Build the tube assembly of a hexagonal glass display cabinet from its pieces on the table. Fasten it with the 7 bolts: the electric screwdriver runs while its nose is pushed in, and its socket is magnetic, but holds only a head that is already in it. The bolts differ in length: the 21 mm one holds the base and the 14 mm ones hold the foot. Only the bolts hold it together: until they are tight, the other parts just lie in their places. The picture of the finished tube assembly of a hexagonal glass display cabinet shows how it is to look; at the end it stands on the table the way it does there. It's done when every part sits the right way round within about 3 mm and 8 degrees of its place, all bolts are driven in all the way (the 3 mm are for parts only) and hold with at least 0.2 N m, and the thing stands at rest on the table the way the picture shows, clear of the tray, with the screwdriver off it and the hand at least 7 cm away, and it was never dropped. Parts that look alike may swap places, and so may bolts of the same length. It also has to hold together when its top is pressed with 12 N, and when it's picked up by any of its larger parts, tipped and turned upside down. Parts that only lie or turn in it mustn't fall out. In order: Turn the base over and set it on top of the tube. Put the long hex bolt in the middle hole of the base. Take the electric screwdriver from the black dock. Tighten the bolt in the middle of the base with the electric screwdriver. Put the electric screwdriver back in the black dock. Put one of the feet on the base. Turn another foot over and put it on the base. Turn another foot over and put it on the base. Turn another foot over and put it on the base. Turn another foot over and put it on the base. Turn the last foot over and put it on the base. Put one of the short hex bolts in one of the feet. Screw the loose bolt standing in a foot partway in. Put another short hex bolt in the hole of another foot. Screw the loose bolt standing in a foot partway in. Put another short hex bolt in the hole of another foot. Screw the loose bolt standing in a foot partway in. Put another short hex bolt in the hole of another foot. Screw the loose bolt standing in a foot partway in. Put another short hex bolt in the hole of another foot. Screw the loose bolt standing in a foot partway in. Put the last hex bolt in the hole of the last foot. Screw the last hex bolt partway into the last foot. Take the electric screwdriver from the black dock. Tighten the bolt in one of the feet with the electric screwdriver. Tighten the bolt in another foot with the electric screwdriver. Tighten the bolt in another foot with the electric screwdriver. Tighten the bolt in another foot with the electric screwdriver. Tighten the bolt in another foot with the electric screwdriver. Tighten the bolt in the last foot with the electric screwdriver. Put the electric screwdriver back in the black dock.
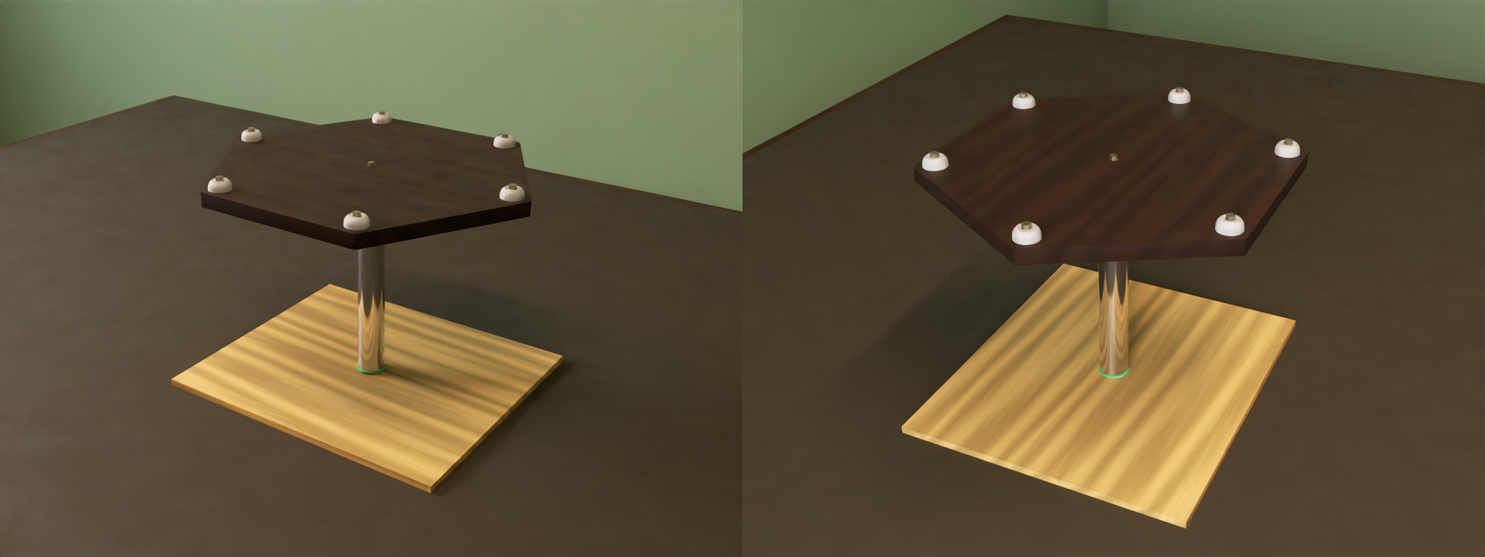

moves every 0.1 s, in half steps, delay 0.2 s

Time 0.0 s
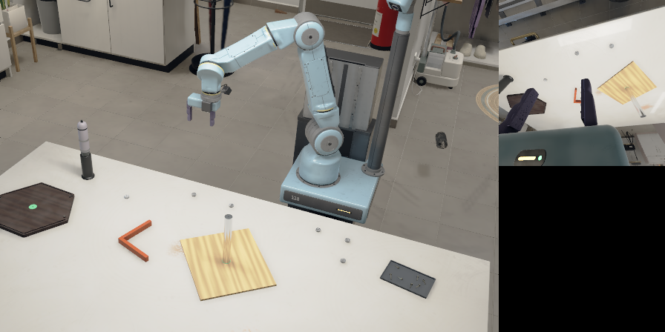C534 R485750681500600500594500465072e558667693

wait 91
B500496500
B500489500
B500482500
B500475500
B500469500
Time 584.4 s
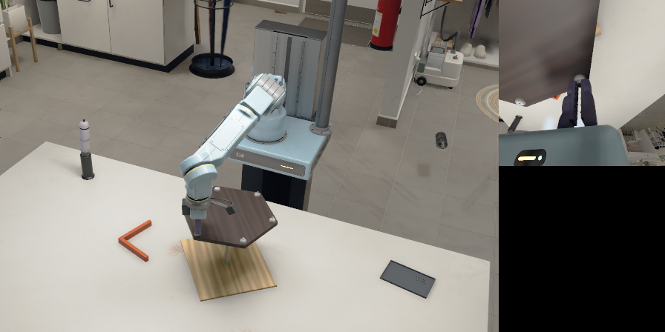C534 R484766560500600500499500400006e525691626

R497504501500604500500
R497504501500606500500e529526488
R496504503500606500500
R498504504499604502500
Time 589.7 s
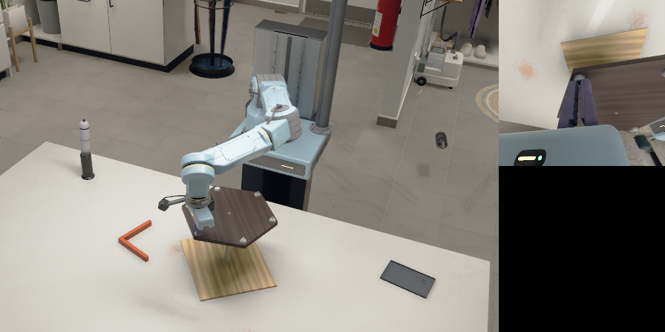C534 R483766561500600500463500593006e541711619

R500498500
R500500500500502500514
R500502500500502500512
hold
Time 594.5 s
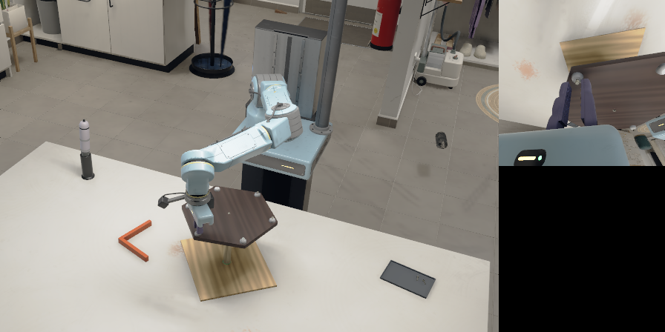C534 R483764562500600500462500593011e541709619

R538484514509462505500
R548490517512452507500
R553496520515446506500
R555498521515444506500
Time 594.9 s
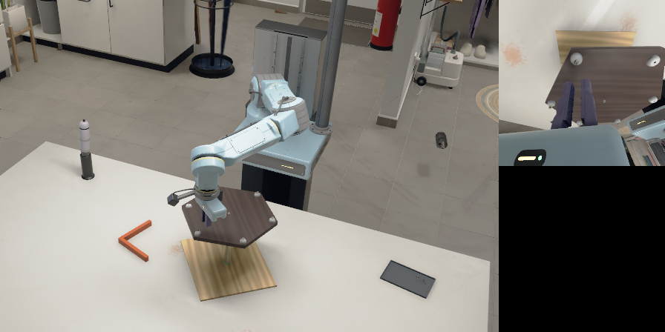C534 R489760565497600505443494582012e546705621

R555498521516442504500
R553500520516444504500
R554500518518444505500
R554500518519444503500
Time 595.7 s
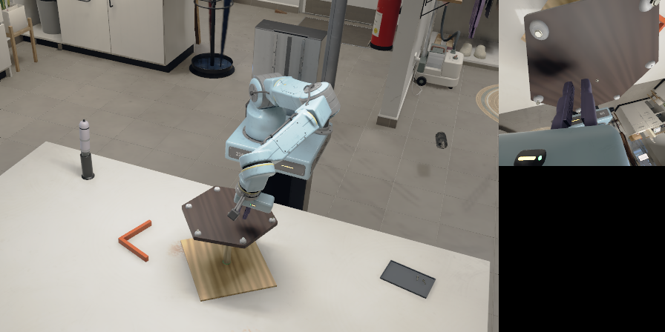C534 R512760573479596519403478507012e567696629

R547500514520446502500
R547500514520446502500
R547498514521444502500
R547500514521444502500
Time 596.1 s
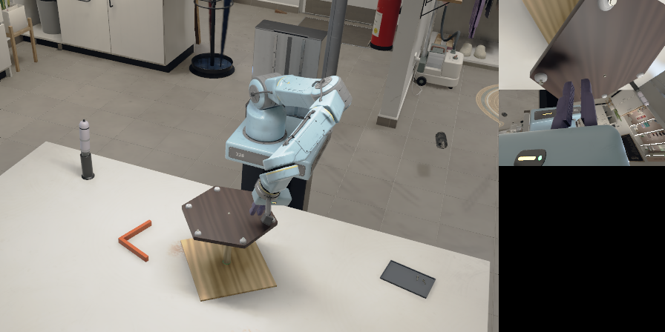C534 R523760576469593521410478463012e575693634

R545500513521446502500
R547498514521446502500
R547498514520446504500
R545498513521446502500
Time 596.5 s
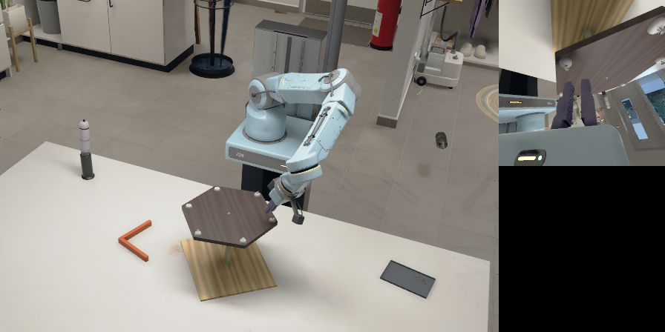C534 R533760579458589520434486426012e582690640

R545498513523446503500
R542500511522448505500
R546500511524446506500
R545498513525446504500
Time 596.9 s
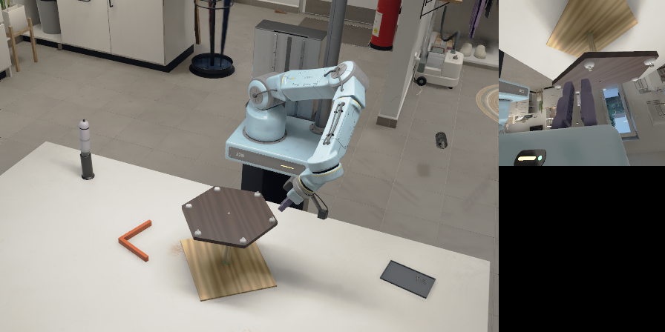C534 R543759582449585515470499405012e589687646

R543500512525446504500
R543500512522448505500
R544498510522448505500
R545502509525446509500
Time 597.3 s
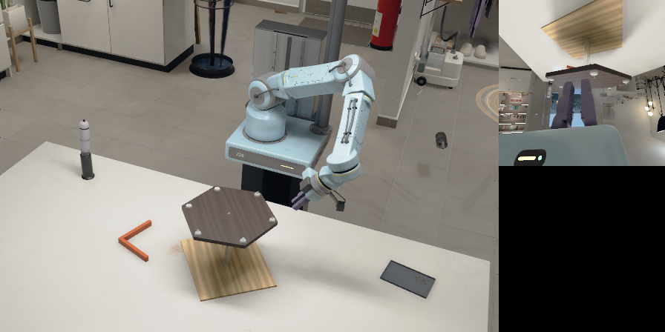C534 R552759584441580507510517402012e594684653

R542506507525448509500
R544510503524448511500
R541512500526448512500
R540518497526448514500
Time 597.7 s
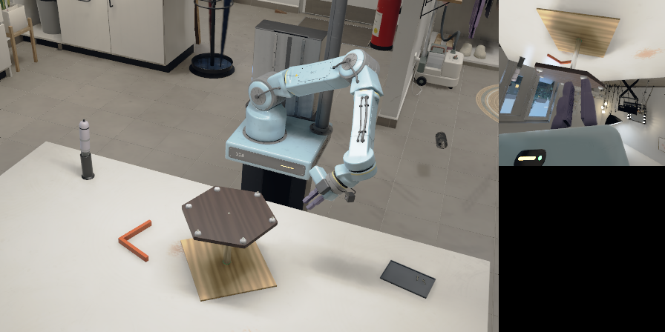C534 R562760586436577497546535418012e598681658

R541522495526448514500
R539522496524450515500
R540524494524450515500
R541524495525450516500
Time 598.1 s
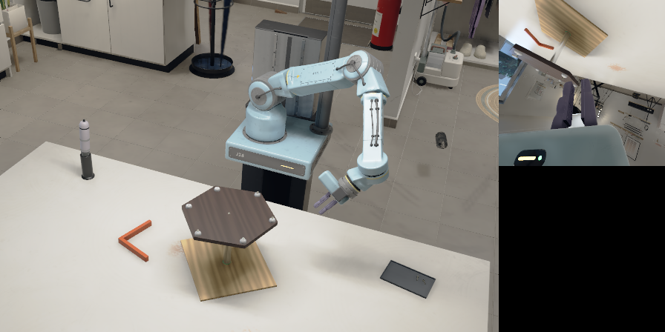C534 R571764585432572485568554450012e601683661

R541524495525450516500
R541524495525450516500e520516513
R542524493524450518500
R544524494524450518500
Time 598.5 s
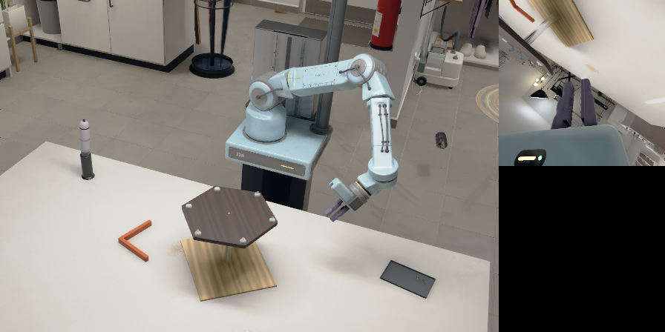C534 R580769584432568472572569489012e605686663

R544524494524450518500
R544524494524450518500
R546524495525450521500
R546524495524450520500
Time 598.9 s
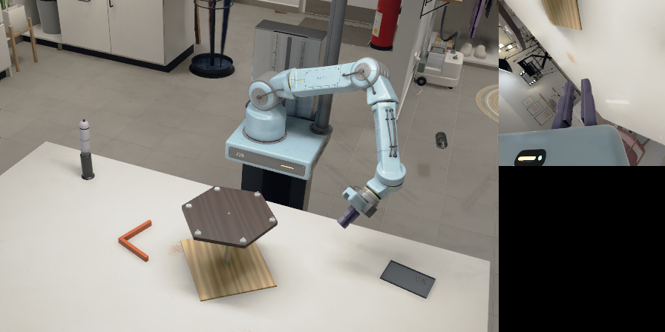C534 R589774582436565460559576529012e609689665

R549526494524448520500
R549526494523448521500
R546526495523450521500
R548526496523450521500
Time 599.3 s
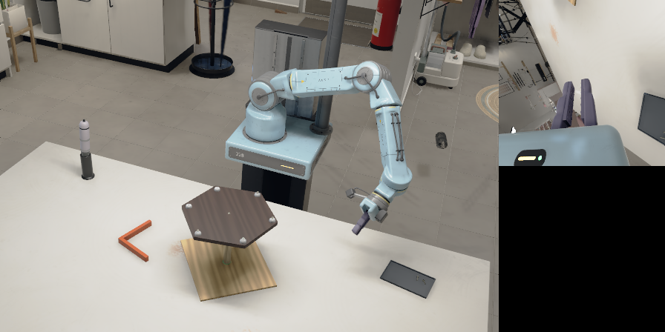C534 R599780581443564449530574560012e611692666

R546526495520450522500
R549526494518450521500
R550526495518448521500
R550526495517448523500
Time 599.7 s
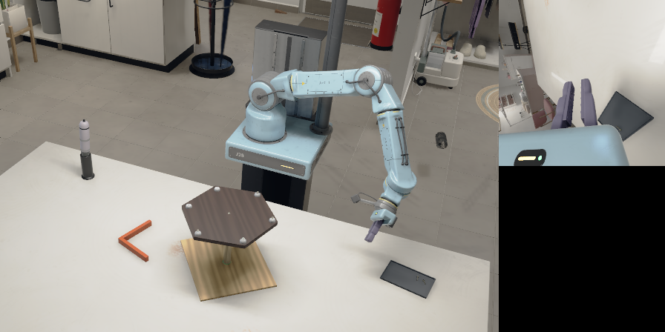C534 R610785580454565440491564576012e612695666

R550528495516448525500
R552528496514448524500
R552528496514448524500
R551528498513448523500
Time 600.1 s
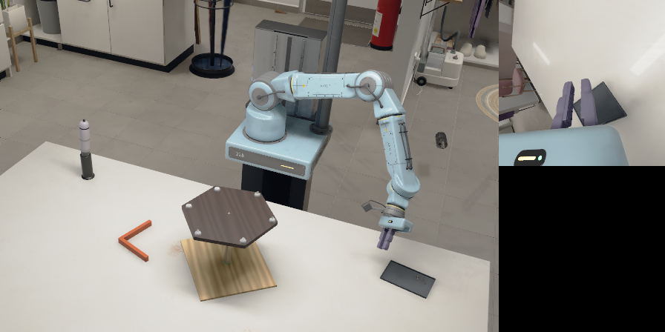C534 R621791579467567433451549572012e613699665

R554530497511448522500
R556530498510446524500
R554530497508446523500
R555528496506446522500
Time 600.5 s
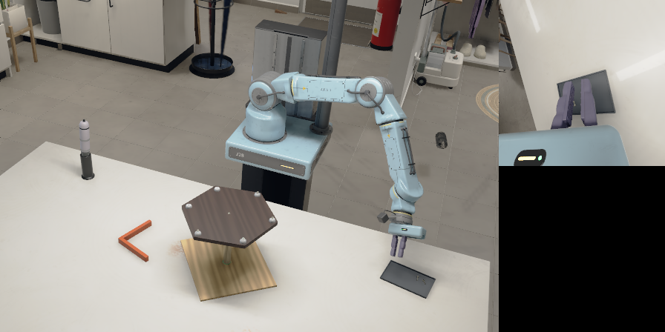C534 R632798578483569429419531550012e614703664

R556528496506446523500
R556530498504446522500
R553530499500448521500
R546530500499456518500
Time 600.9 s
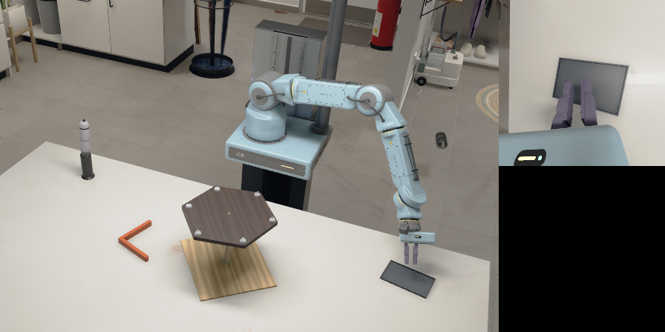C534 R644804577499571429402513514012e615708662

R535530498500466513500
R520524497501480507500
R512518499501490503500
hold
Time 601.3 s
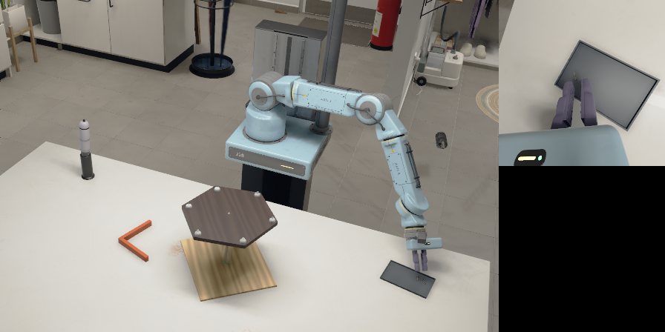C534 R653810577511571431401500484012e615715660

hold
hold
hold
hold
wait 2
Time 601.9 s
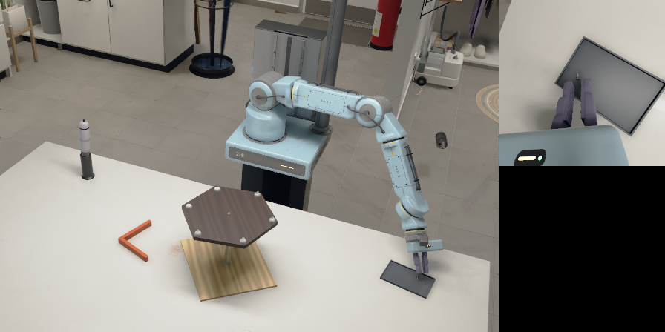C534 R654812577513572431402500482012e615718659

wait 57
R501502498
R502504492
R505508487500502500500
R508510481500504500500
R509512484
R504510488
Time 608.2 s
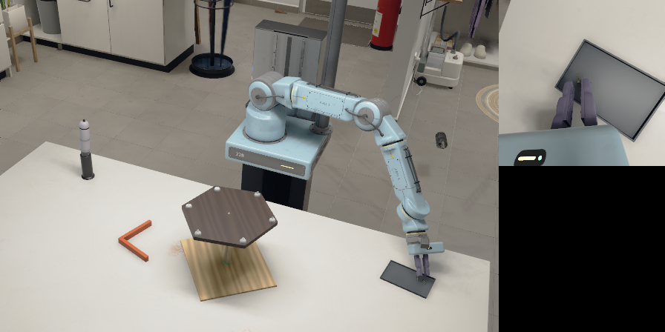C534 R655813575512572431401500483012e614719657

R502508496
hold
R500500500
hold
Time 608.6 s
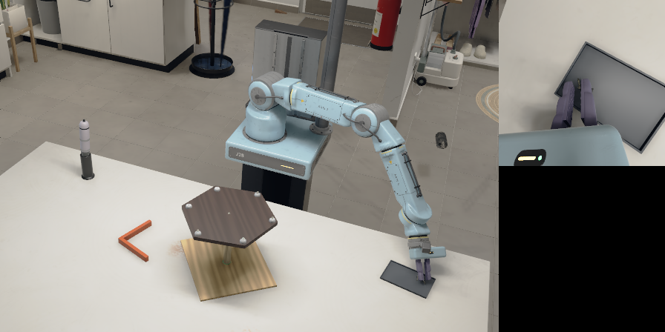C534 R656815573511572431401500484012e612723654

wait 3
R500502500
R500504500
R500506500
R500506500
R500506500
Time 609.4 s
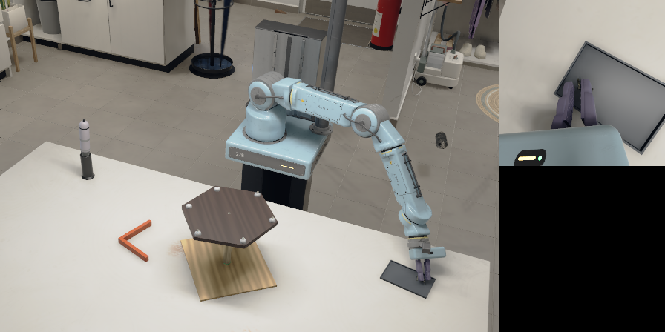C534 R656815573512572431401500483012e612723655

hold
R500506500
R500500500
hold
hold
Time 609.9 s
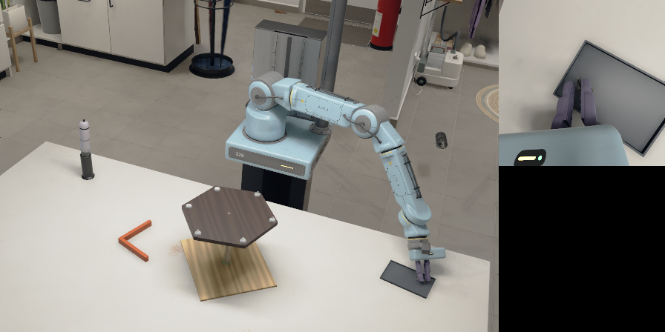C534 R656816573512571431401500483012e613724655

hold
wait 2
R500500500500500500488
R502500501
hold
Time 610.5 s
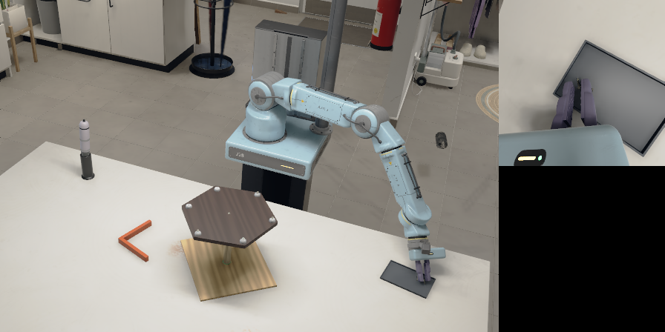C534 R656816573512572431401500483012e613724655

hold
hold
hold
hold
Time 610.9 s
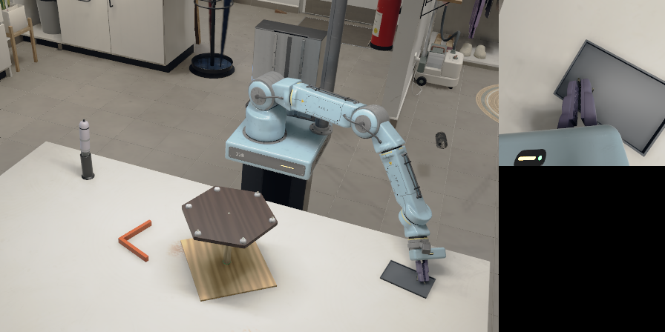C534 R656816573512572431401500483006e613724655

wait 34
R500498500
R500490500
R495480502502502501500
R482468504504506500500
R464460508506510501500
R441452512509516500500
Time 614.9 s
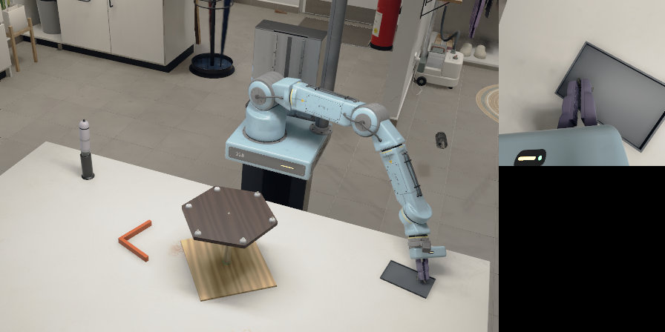C534 R655814573511572431401500484006e612722655

R425452516512520502500
R414452520514522503500
R410452524515524501500
R405452524516526500500
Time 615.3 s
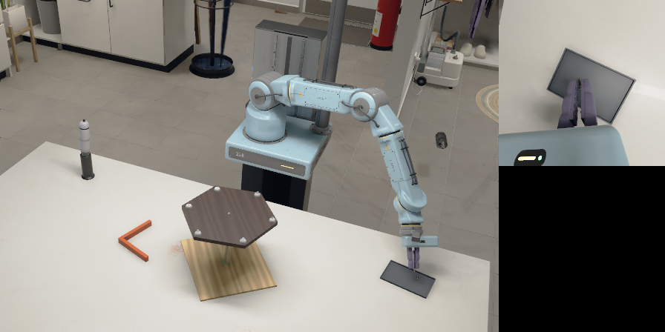C534 R644804575504576435400500495006e608707654

R406452522518526501500
R406452522518526501500
R411452522516524500500
R410450524517524498500
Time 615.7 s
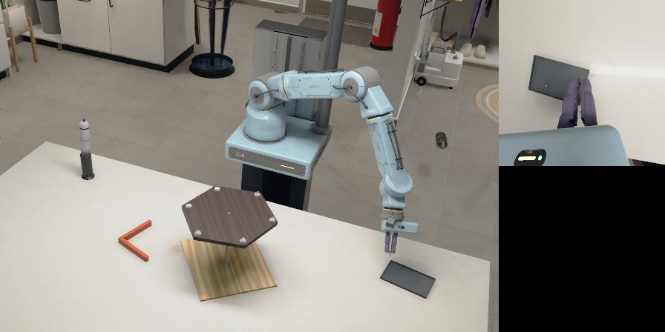C534 R624794581493583445401500513006e597689652

R408450523517526498500
R408450523515526497500
R412452523515524497500
R411452522516524495500
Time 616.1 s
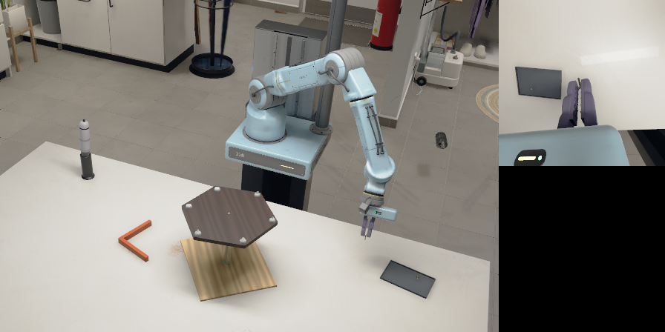C534 R604783586485589457405499530006e582675650

R411452522516524495500
R412450523515524494500
R411448522515526492500
R411450522515526492500
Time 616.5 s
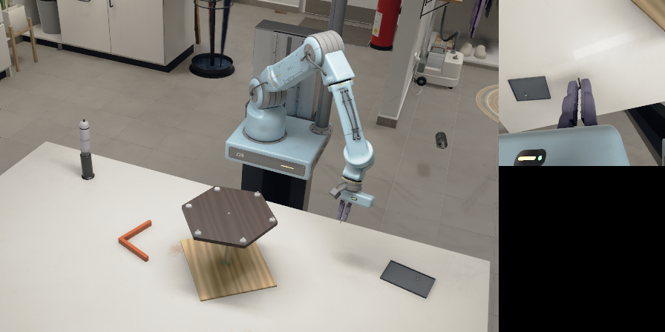C534 R586773591482594470411498546006e565663651

R410456519515526492500
R410464515514524491500
R405474508514524491500
R402484501512526491500
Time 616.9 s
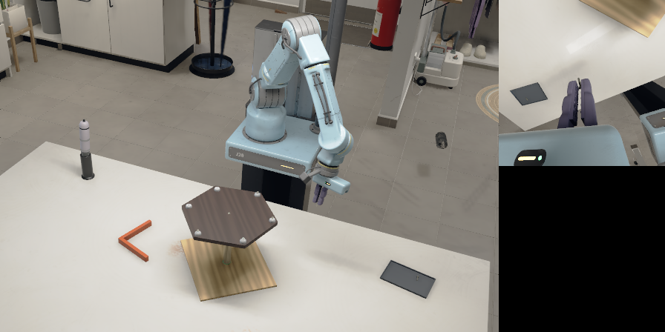C534 R567762597483597483422497562006e548654655

R400492496513526489500
R399498493511524488500
R398500490510524490500
R398500490510524490500
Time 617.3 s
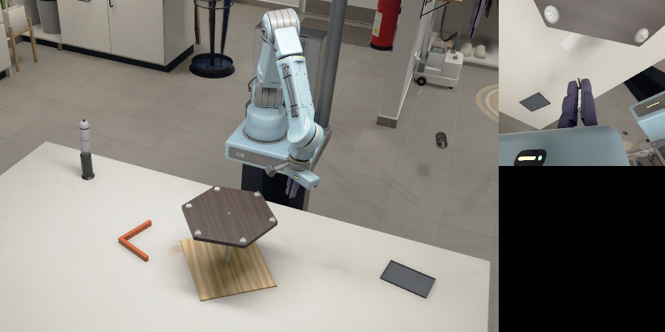C534 R546758598488599495434496575006e533652657

R401500490509524487500
R398500490509524487500e439516494
R400500491508524489500
R402500492507524488500
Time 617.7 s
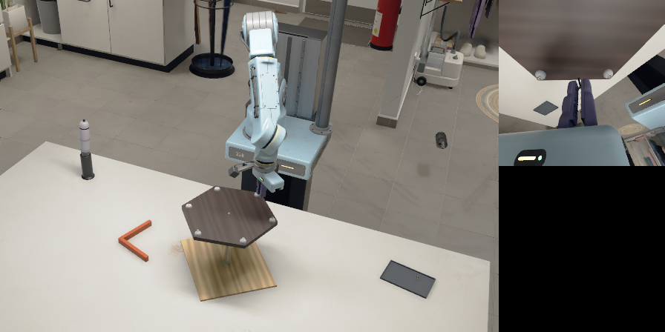C534 R524758596498600504449495586006e518654656

R397500492508524486500
R398498490506524485500
R400500491505524487500
R403502491505524487500
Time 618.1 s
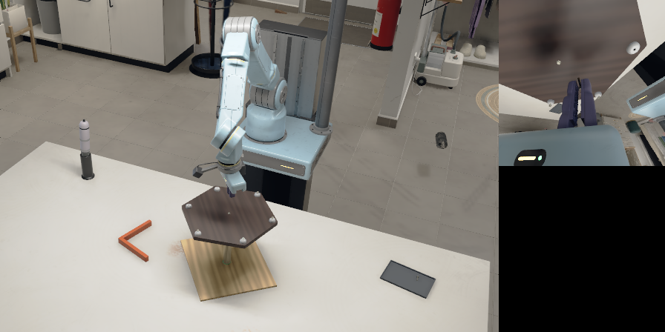C534 R502758594509599509464495593006e505659655

R412504491505522487500
R430510494504516488500
R453512495503512495500
R474514497501506498500
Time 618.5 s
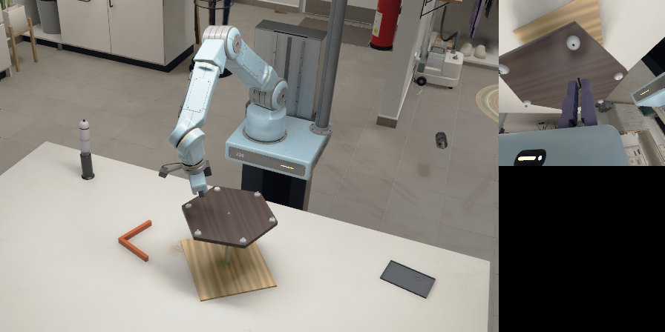C534 R481758592521597510480494598006e491666654

R489510499501502498500
hold
hold
hold
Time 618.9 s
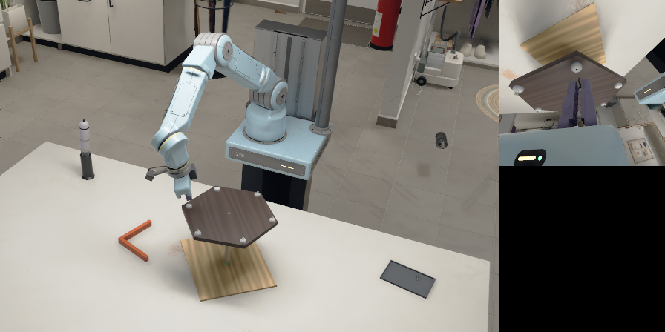C534 R474761592525596510486493599006e487671653

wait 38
R500502500
hold
R498504499
R498506499
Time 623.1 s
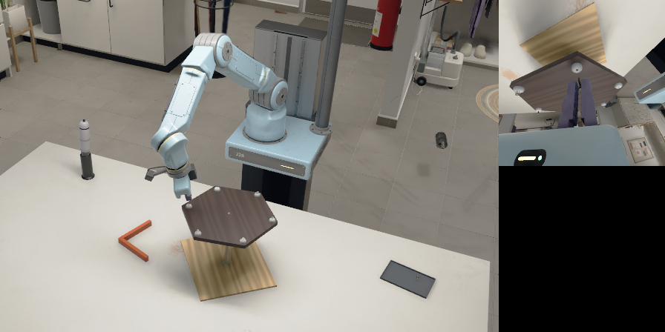C534 R474761592525596510486493599006e487671653

R498508499
R498510499
R498510499
R497508501
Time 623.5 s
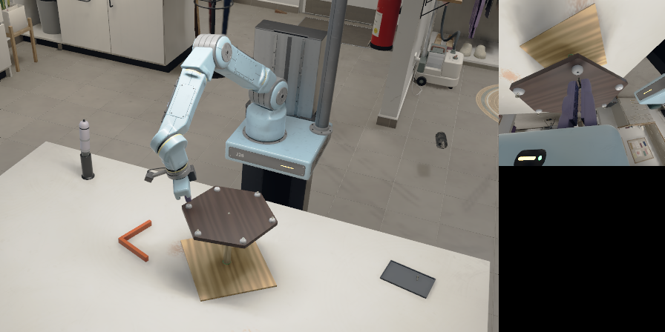C534 R474762592525596510486493599006e486671652

R499506502
R500506500
R501506498
R501506498
